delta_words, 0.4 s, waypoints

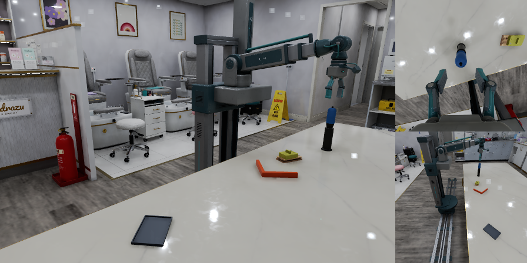R 635 158 1217, 0 100 0, -91 0 -41, 62. Base. Camera 425, 0 27 96, 100 0 0

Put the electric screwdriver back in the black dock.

done
